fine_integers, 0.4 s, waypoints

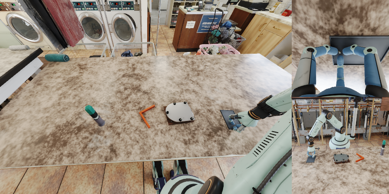R 282 -396 6, -1 0 -100, 80 -59 -1, 16, tips 0 -16 132, 13 8 133, -14 8 132. Base. Camera 57 207 639, 62 -3 -78, -4 -100 0
28159,-39641,619,-27994,-14111,102,1564,0,-1605,13241,1349,760,13255,-1383,787,13239,0,0,0

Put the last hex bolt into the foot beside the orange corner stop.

28158,-39842,1673,-27994,-14112,97,1601,0,-1561,13277,1386,793,13256,-1432,802,13240,-2,-19,0
